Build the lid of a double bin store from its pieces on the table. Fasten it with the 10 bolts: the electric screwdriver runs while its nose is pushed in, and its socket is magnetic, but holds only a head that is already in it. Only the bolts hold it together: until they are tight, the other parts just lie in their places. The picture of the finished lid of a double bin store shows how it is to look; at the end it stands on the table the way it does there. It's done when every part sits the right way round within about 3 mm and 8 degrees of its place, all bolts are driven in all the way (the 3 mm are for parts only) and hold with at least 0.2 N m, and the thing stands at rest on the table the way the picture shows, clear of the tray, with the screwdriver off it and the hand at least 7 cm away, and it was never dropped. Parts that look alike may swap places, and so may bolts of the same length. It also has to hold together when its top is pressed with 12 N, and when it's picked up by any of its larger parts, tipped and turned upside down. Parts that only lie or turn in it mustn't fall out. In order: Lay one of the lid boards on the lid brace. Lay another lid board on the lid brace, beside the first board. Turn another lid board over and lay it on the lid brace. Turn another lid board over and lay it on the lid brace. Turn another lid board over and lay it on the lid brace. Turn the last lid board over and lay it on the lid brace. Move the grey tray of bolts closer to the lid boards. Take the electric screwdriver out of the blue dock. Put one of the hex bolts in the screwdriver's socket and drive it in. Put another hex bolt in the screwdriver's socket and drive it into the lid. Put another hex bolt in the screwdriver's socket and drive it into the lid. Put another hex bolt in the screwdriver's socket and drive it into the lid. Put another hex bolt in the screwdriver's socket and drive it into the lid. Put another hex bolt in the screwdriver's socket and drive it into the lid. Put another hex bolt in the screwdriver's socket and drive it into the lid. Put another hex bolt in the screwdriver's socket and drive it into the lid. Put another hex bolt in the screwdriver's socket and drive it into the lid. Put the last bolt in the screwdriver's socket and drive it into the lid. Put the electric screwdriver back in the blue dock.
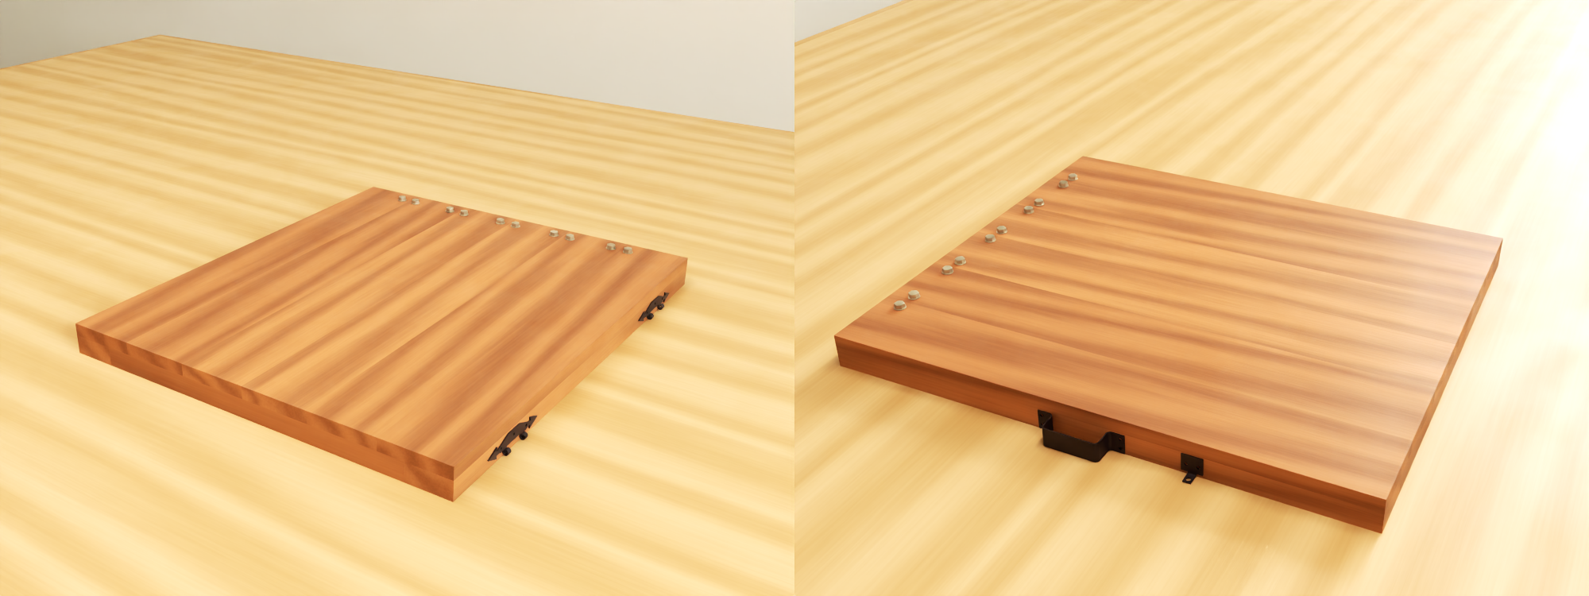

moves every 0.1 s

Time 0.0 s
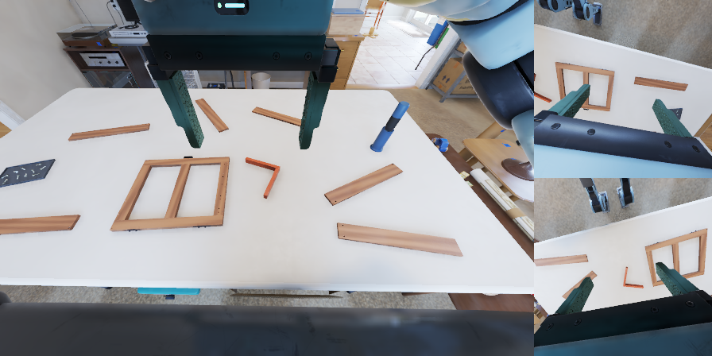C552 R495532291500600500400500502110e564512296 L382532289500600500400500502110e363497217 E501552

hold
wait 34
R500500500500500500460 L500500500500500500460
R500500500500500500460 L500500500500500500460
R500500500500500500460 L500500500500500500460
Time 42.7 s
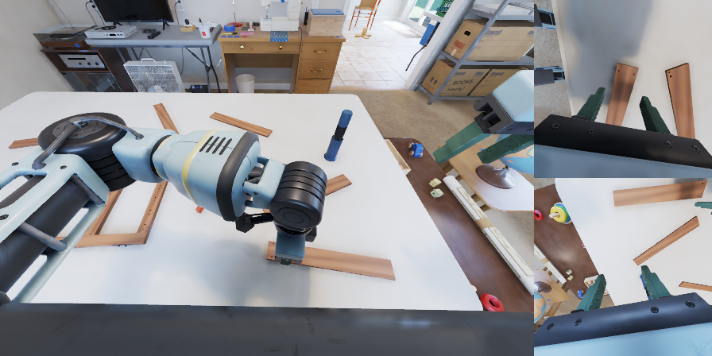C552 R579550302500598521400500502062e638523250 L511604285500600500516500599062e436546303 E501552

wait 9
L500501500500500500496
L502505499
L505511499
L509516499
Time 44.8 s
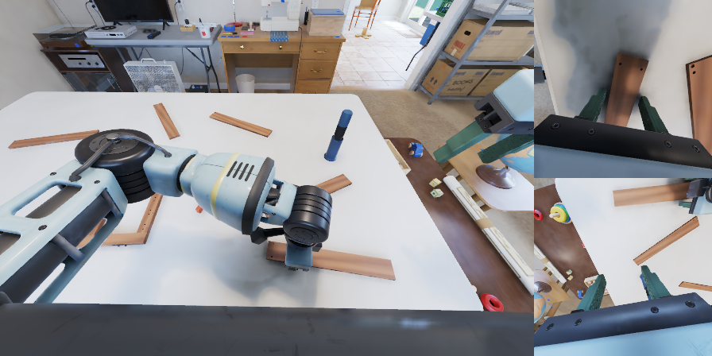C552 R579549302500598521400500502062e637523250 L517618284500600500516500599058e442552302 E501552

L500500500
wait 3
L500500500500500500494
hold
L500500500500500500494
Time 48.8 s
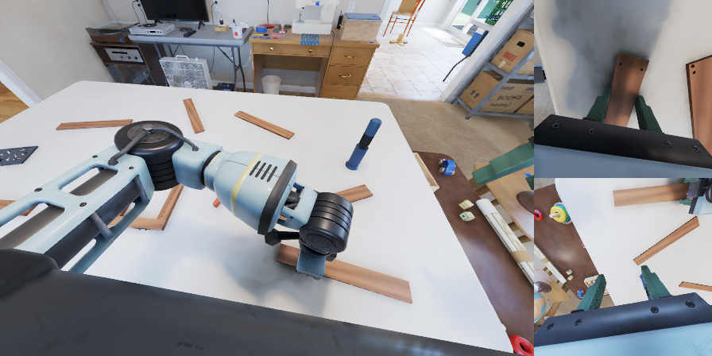C551 R590550286504598520402500521062e638523223 L526618280500600500534500594044e456553311 E512551

E603495
E582496
hold
hold
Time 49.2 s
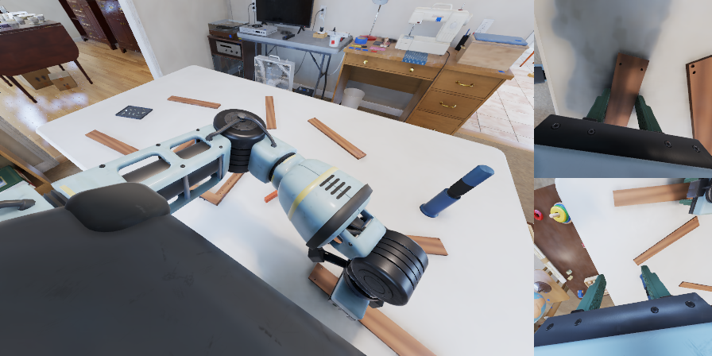C550 R604550248512598517417500556062e625524172 L542618266500600500566500575044e488553321 E534550

hold
hold
hold
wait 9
L500499500
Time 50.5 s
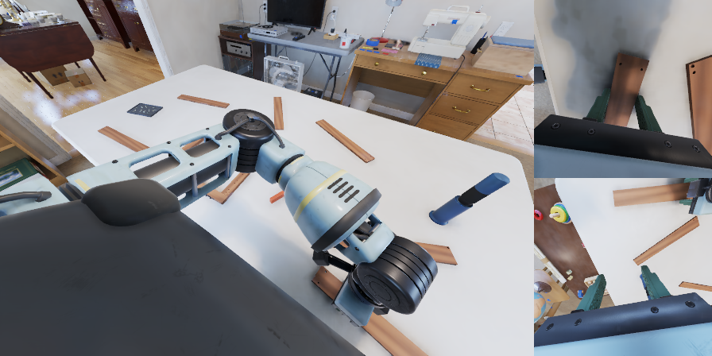C550 R604550246512598517418500558062e623524169 L542618265500600500568500573044e490553322 E535550

L500491501
L499482502
L492473507500497500500
L486469513500493500500
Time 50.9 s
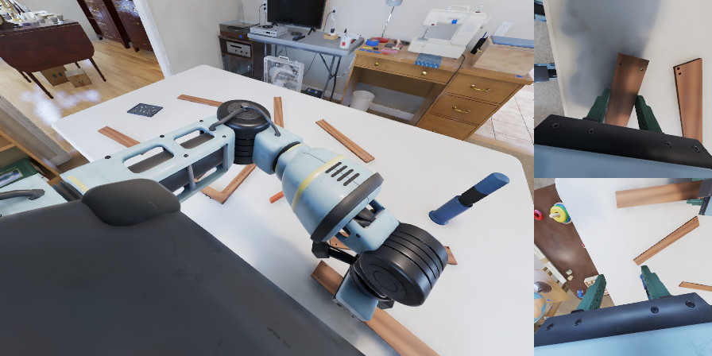C550 R604550246512598517418500558062e623524169 L540609268500600500566500575044e489549324 E535550

L479476521500485500500
L474487527500478500500
L473494529500474500500
L474497527500473500500e465496516
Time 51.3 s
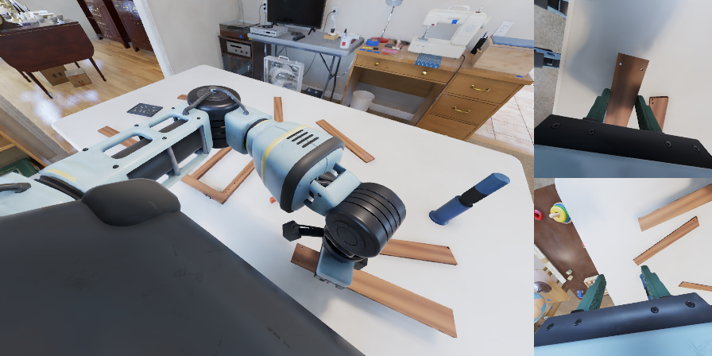C550 R604550246512598517418500558062e623524169 L529604279501600500537500593044e475546332 E535550

L476498523500474501500
L477499522500474501500
L479500521500474500500
L480499520500474500500
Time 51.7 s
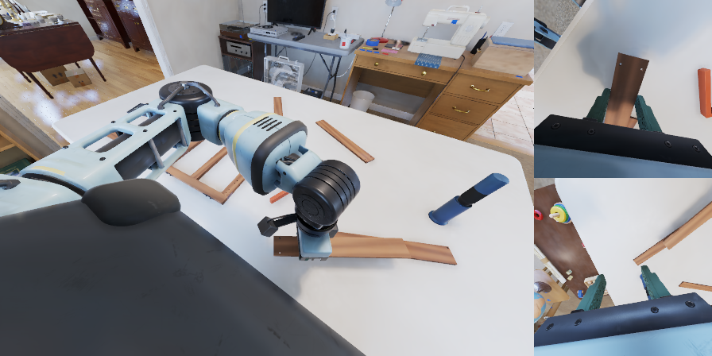C550 R604550246512598517418500558062e623524169 L519603289500600500497500600044e461546337 E535550

L480498519500474500500
L481498519500474500500e471497505
L481498519500474500500
L481498518500474500500
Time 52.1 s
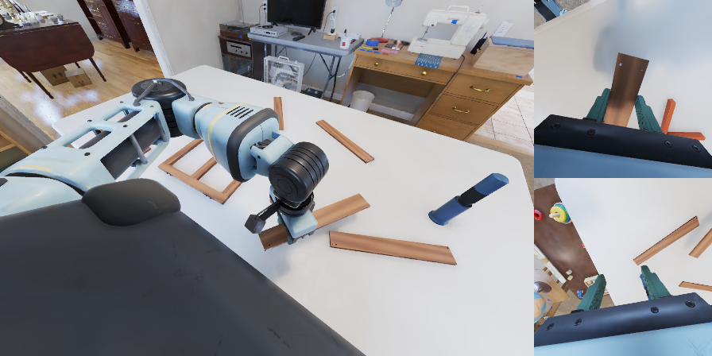C550 R604550246512598517418500558062e623524169 L511603298500600500458500591044e448545340 E535550

L481498518500474500500
L482498519500474500500
L482498518500475500500
L482498518500475500500e474496499
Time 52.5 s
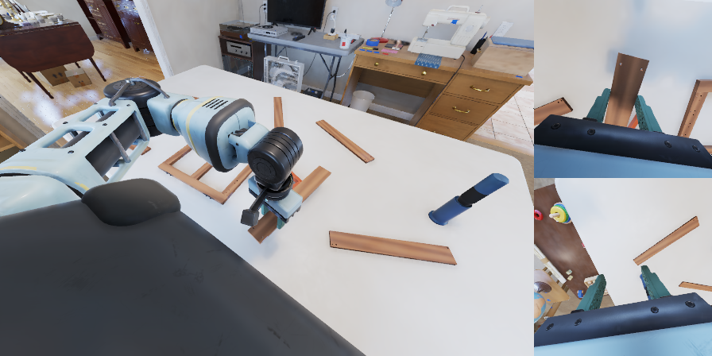C550 R604550246512598517418500558062e623524169 L503602306500600500426500567044e435545340 E535550

L482499518500474500500
L482498517500474500500
L483498517501474500500
L482500517501474501500
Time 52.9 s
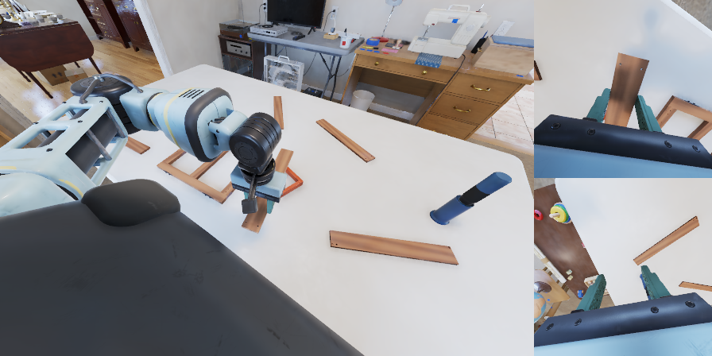C550 R604549245512598517418500558062e623523169 L495600313500600500405500532044e423543338 E535550

L482500519500474500500
L482499520500474500500e474496492
L482499519500474500500
L482499519501474500500
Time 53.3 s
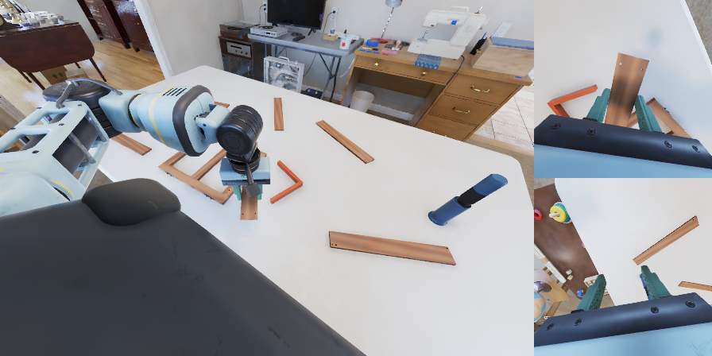C550 R604551246512598517418500558062e623524169 L487602322500600500400500492044e412544336 E535550

L480499519500474500500
L480498519500474500500
L479498520500474500500
L478498522501474500500
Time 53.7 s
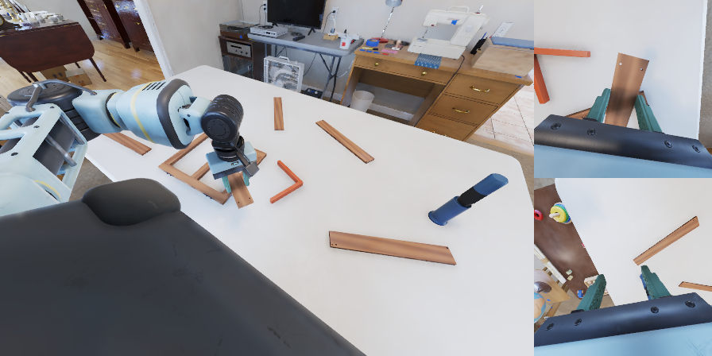C550 R604551246512598517418500558062e623524169 L478601331500600500412500453044e402543331 E535550

L477498524501474500500
L476497526500474500500
L473498528500474500500
L471501528501475501500
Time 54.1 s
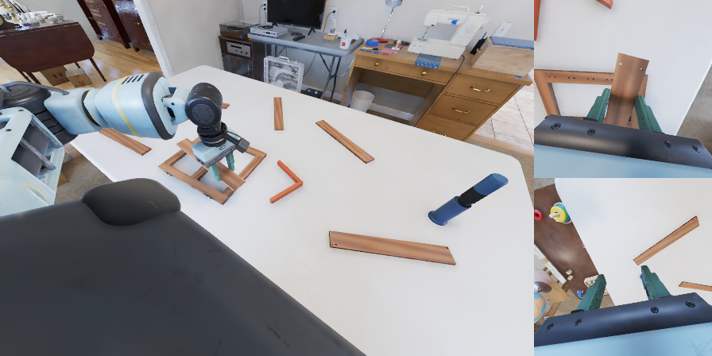C550 R604551246512598517418500558062e623524169 L466600343500600500437500422044e392542326 E535550

L476511522500482501500
L484521515500491500500
L491521509501496500500
L496516503
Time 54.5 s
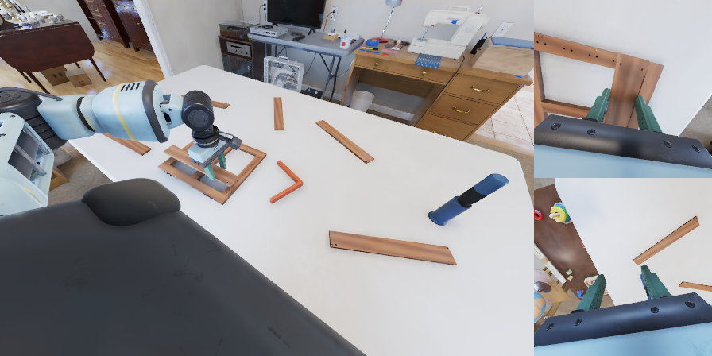C550 R604551246512598517418500558062e623524169 L460608349500600500449500414044e388543322 E535550

L499508501
L500502500
hold
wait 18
L500502500
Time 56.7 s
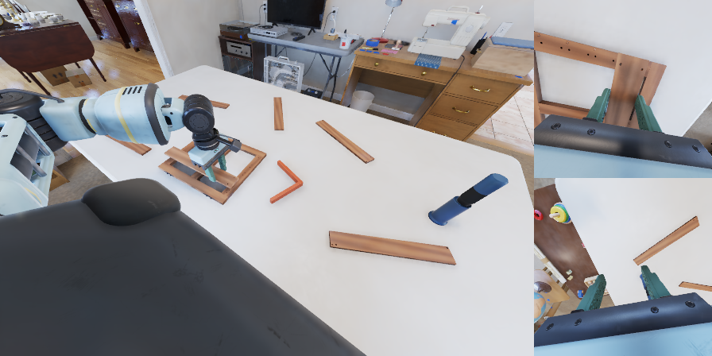C550 R604551246512598517418500558062e623524169 L460609349500600500449500414044e388544322 E535550

L500507500
L499510500
L499510501
L499508501
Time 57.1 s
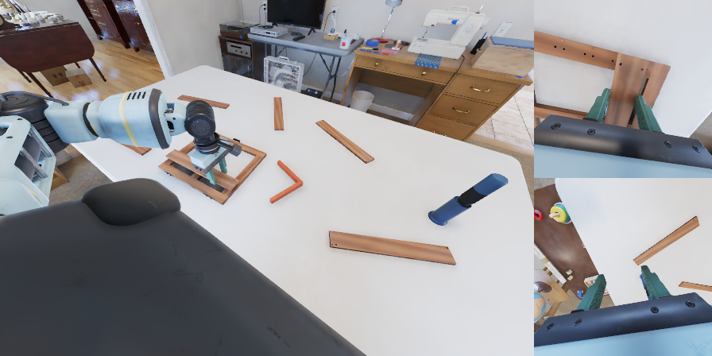C550 R604551246512598517418500558062e623524169 L460613349500600500449500414044e388545322 E535550

L500506500
L500504500
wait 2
L500500500
hold
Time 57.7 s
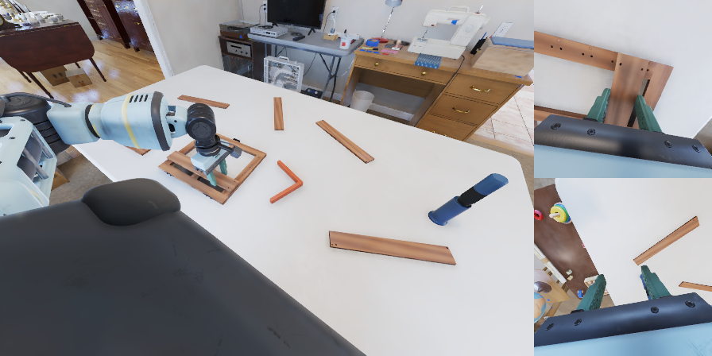C550 R604551246512598517418500558062e623524169 L460615349500600500449500414044e389545323 E535550

L500500500499500501500
hold
hold
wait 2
L499500501
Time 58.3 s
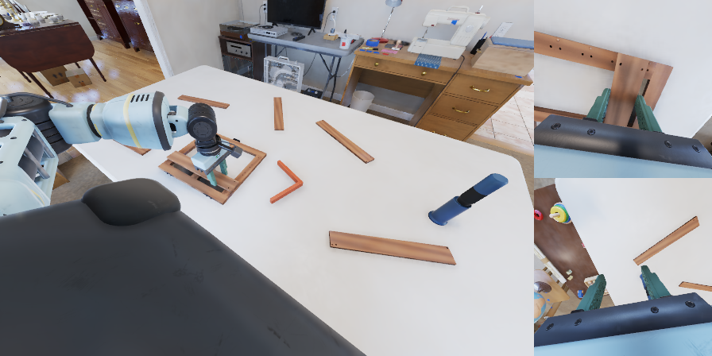C550 R604551246512598517418500558062e623524169 L460615349500600499449499414044e389545323 E535550

hold
hold
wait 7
L500502501e500497501
L500503501
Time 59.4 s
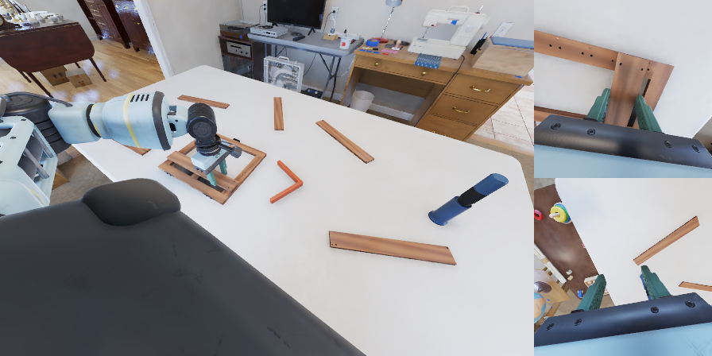C550 R604551246512598517418500558062e623524169 L459615350500600499449499414044e389545323 E535550

L500502500
L500503500
hold
hold
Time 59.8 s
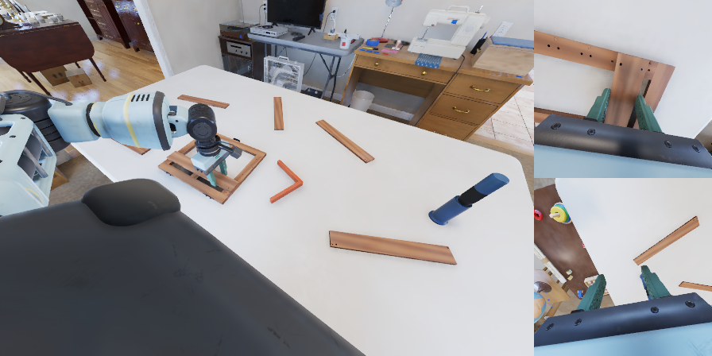C550 R604550246512598517418500558062e623524169 L459615349500600500448499414044e389544323 E535550

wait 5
L500501500500500500514
L500501500500500500509
hold
hold
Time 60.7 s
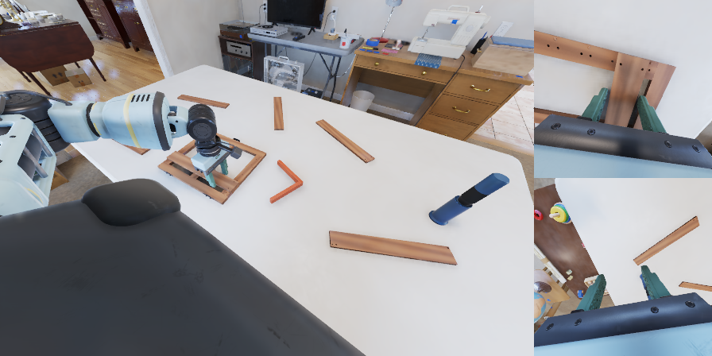C550 R604550246512598517418500558062e623524169 L459616349500600500448499414053e389544323 E535550

L500499500500500500509
L501491500
L501480500
L503467499
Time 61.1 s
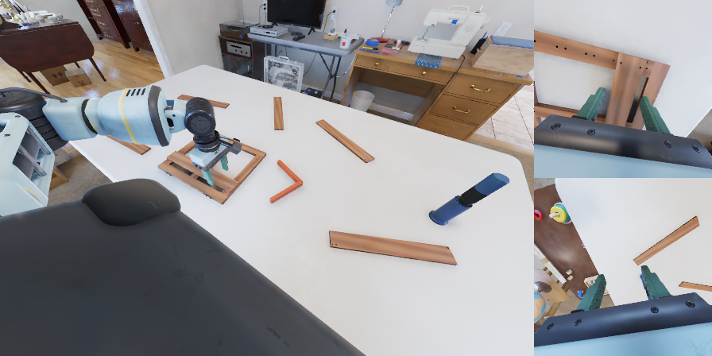C550 R604550246512598517418500558062e623524169 L460609349500600500448500414062e389543323 E535550

L505457498
L505452497
L506451496
L506456496
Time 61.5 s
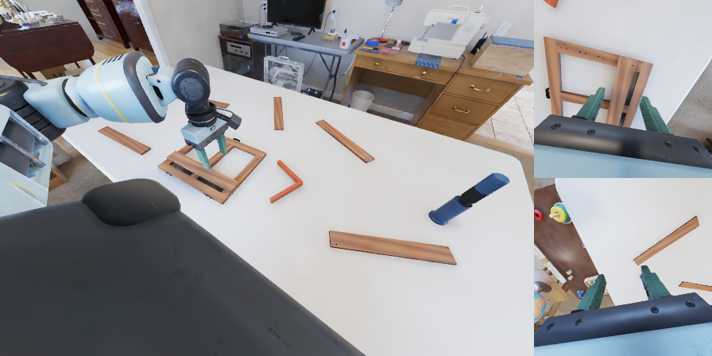C550 R604550246512598517418500558062e623524169 L462588348500600500448500414062e389540323 E535550

L505463497e506489504
Re500500500 L504472498
L503482499e503494502
Re500503501 L501493499
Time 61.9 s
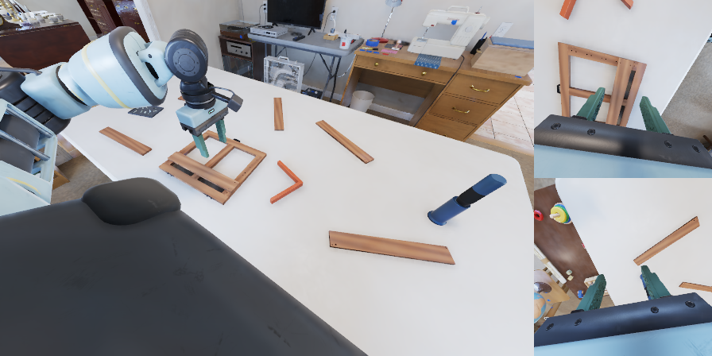C550 R604552246512598517418500558062e623525169 L464579347500600500448500414062e392539325 E535550

Le500497500
Re500503501 L500501500
Le499496499
Re500503501
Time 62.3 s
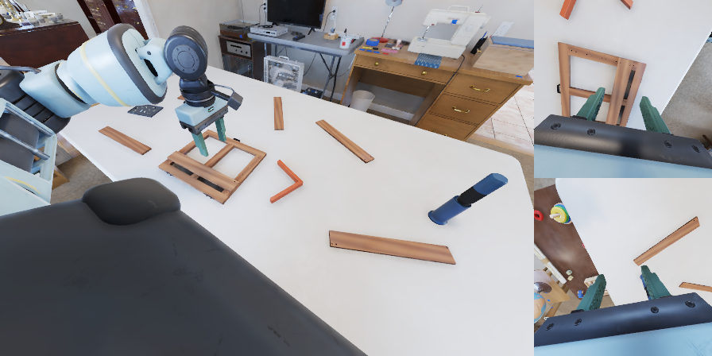C550 R604551246512598517418500558062e623524169 L464578347500600500448500414062e392538325 E535550

Le499496499
Re501504502
hold
hold
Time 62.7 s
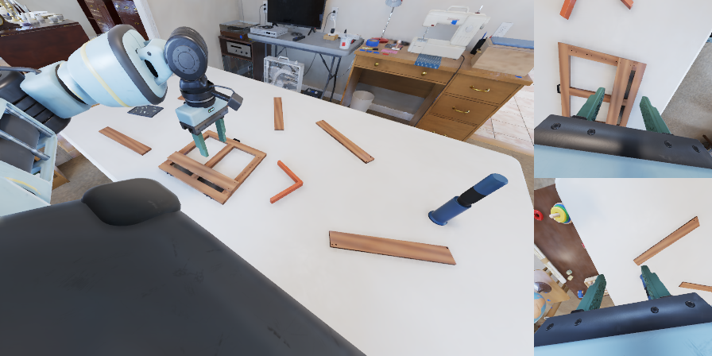C550 R604551246512598517418500558062e623525169 L464578347499600500448499414062e392538325 E535550

hold
hold
hold
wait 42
L504495496501503499500
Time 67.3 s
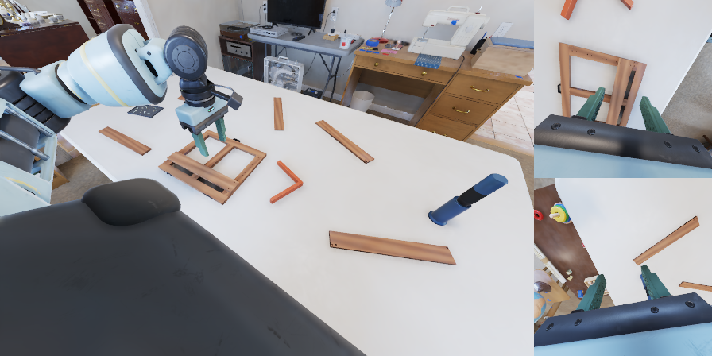C550 R604551246512598517418500558062e623525169 L464578347500600500448500415062e392538325 E535550

L509489491503508498500e501493501
L515482486506516497500
L520476482509524496500
L521475481510526496500
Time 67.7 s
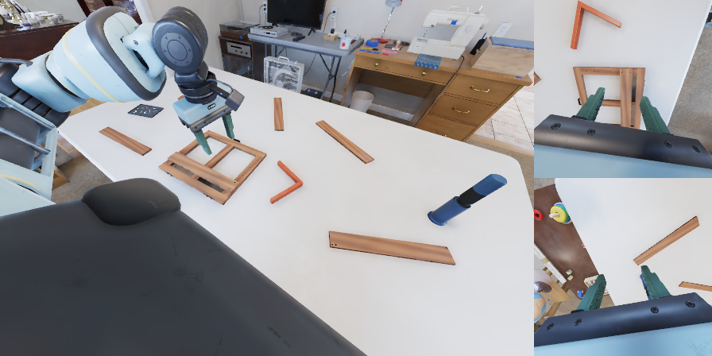C550 R604551246512598517418500558062e623525169 L471570340506599510426511433062e393535326 E535550

L519478483509523497500
L515484488507516498500
L510488492504509499500
L505494496501504499500
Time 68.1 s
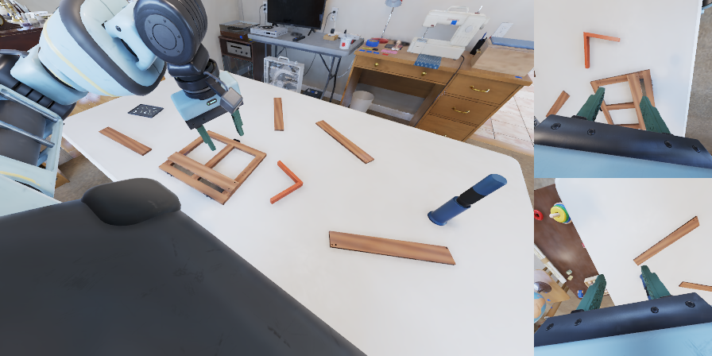C550 R604551246512598517418500558062e623525169 L477563335512598517415518451062e397533328 E535550

hold
L500500500500500500500
hold
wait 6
B500501498
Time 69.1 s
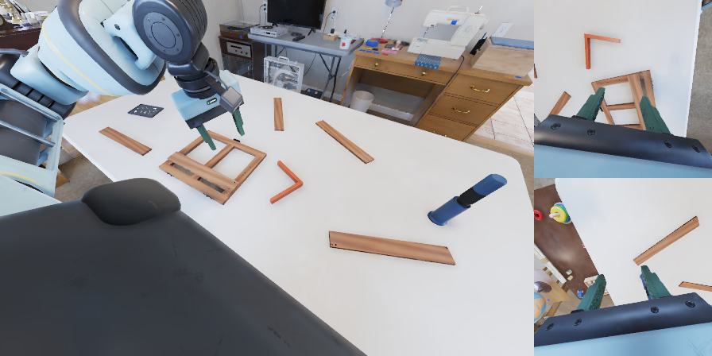C550 R604551246512598517418500558062e624525169 L477563335512598517414519452062e397533329 E535550

B498504494
B496508487
B495513479
B494518472
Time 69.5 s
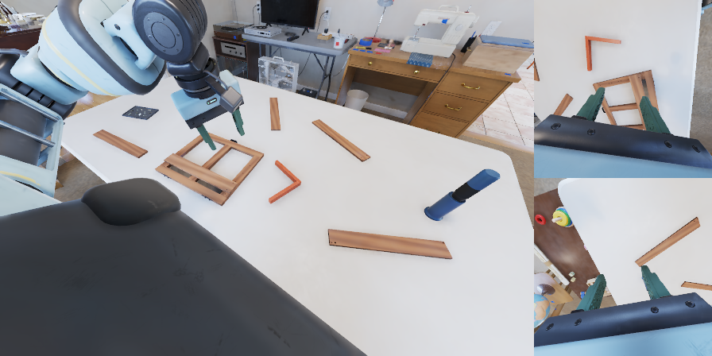C550 R604551246512598517418500558062e623525169 L477563335512598517414519452062e397533329 E535550

B492522466
B491525460
B490528455
B489531450
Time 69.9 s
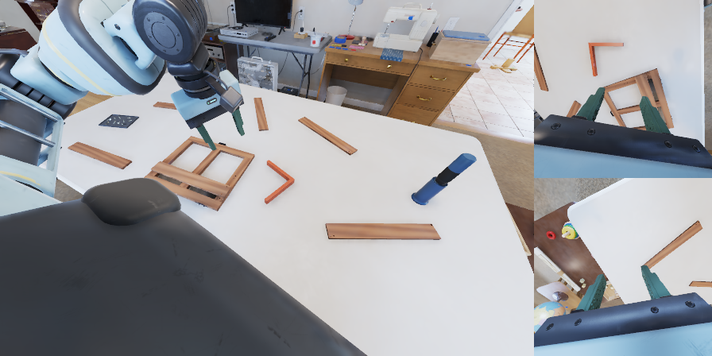C550 R604551246512598517418500558062e623525169 L477563335512598517414519452062e397533329 E535550

B488533446
B487535443
B487537441
B487538440
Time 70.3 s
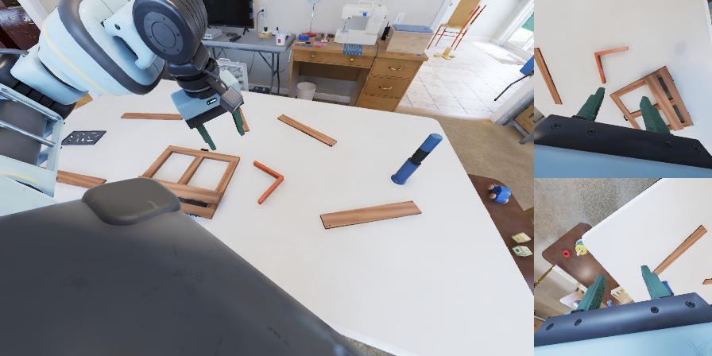C550 R604551246512598517418500558062e623525169 L477563335512598517414519452062e397533329 E535550

B487538440
B487537440
B487536441
B487535443
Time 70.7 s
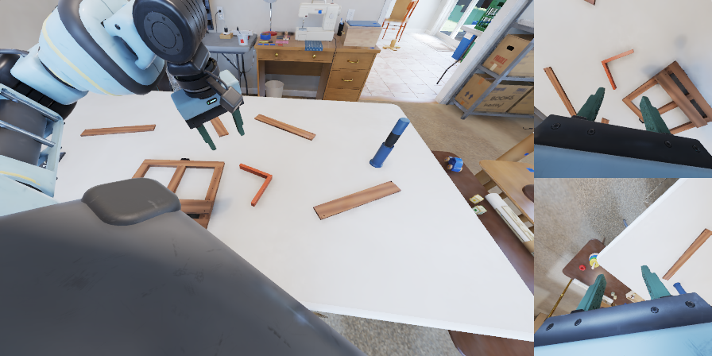C550 R604551246512598517418500558062e624525169 L477563335512598517414519452062e397533329 E535550

B488534446
B489532450
B490529455
B491525459
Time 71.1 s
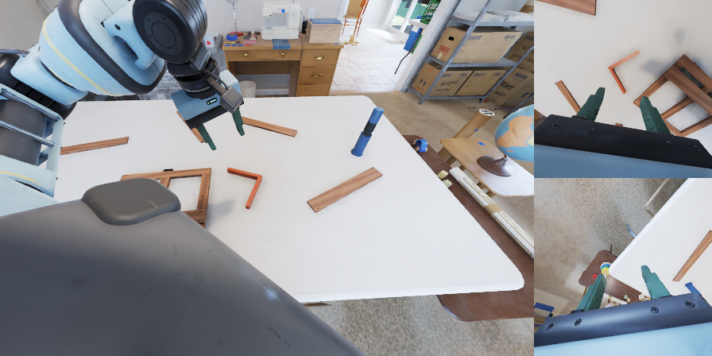C550 R604551246512598517418500558062e624525169 L477563335512598517414519452062e398533329 E535550

B492521465
B493517471
B494514478
B496510485
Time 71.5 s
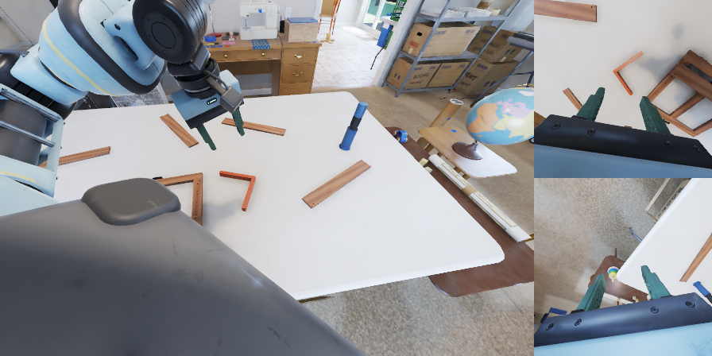C550 R604551246512598517418500558062e624525169 L477563335512598517414519452062e398533329 E535550

B498505492
hold
hold
hold
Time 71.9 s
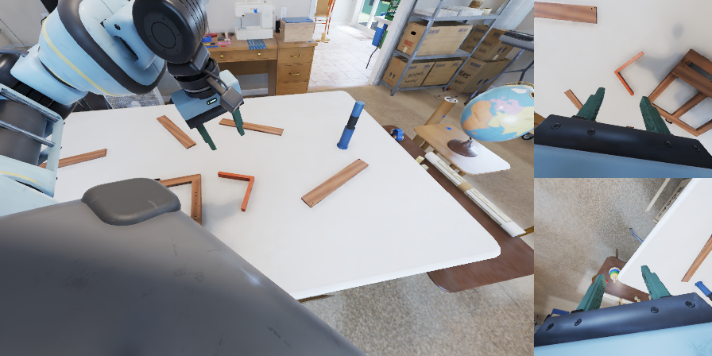C550 R604551246512598517418500558062e623525169 L477563335512598517414519452062e397533329 E535550

hold
hold
hold
hold
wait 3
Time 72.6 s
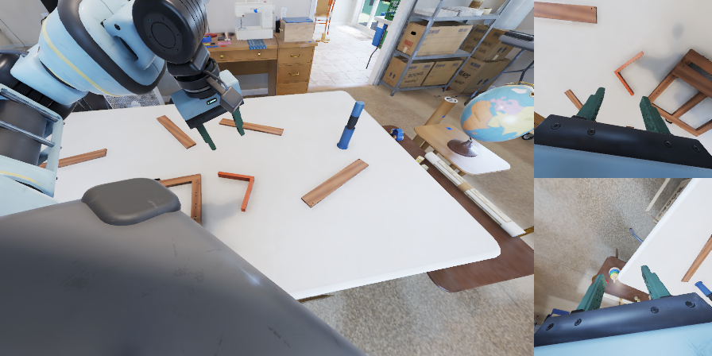C550 R604551246512598517418500558062e624525169 L477563335512598517414519452062e397533329 E535550

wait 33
L499500501
L494501507
L487502514499499500500
L480503522499498500500
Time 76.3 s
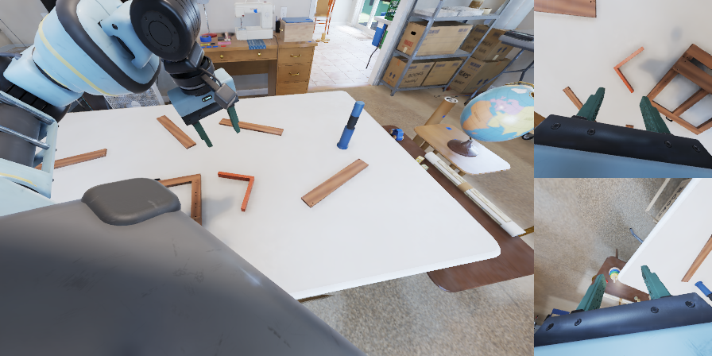C550 R604551246512598517418500558062e623525169 L473563340512598516415518451062e395533327 E535550

L475503528498498501500
L471503532498497501500
L468503535498497501500
L467504535497497502500
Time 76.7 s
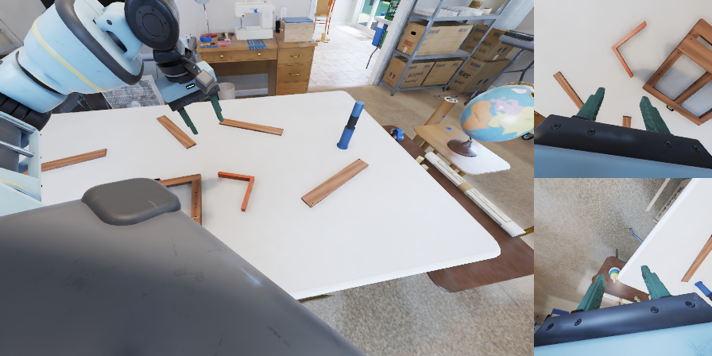C550 R604551246512598517418500558062e624525169 L460565354510599513417515447062e387535322 E535550

L467504535497496502500
L467504536497496502500
L467503536497496502500
L467503535498496502500
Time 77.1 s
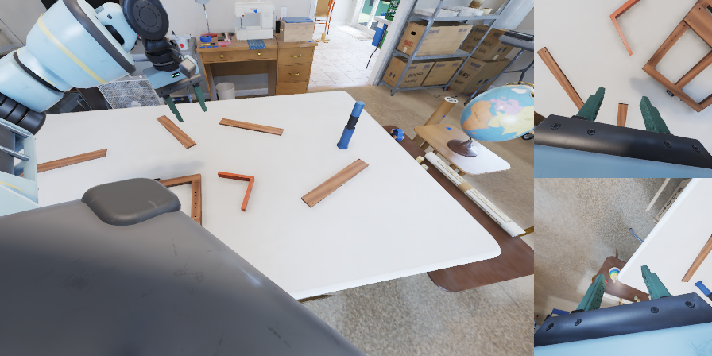C550 R604551246512598517418500558062e624525169 L446566370506599508420510441062e385536320 E535550

L467503535498496502500
L468503534497496502500e505497504
L470503534497496502500
L470503534498496502500
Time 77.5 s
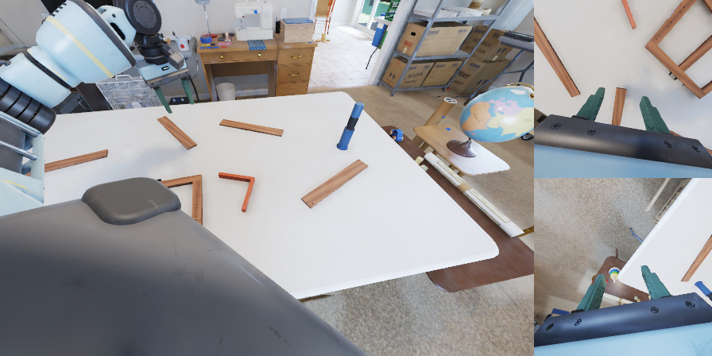C550 R604553246512598517418500558062e624525169 L432569386504600504423505436062e387537322 E535550

L469504535498496502500
L470503535499496502500
L472503534499497502500
L476502530499498502500e524493515
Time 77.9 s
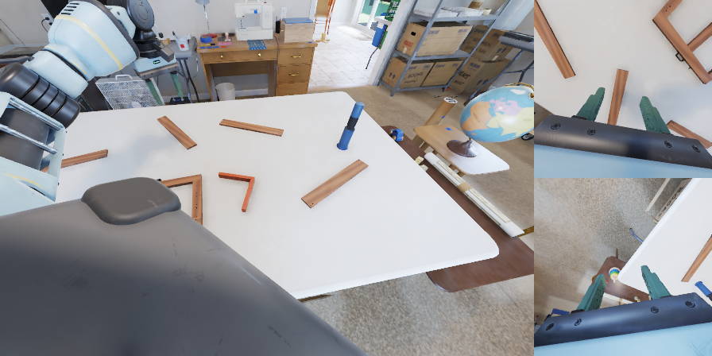C550 R604553246512598517418500558062e624525169 L419571400502600500426501432062e396537328 E535550

Re500503501 L481501525500498502500
L486501519e520493510
Re500502501 L491501512500500501500
L497498507e507494503
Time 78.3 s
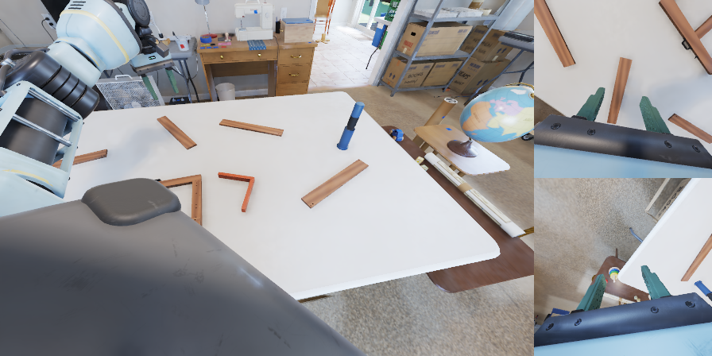C550 R604551246512598517418500558062e623523169 L413570407500600499427500431062e404533332 E535550

hold
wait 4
L500500500
hold
hold
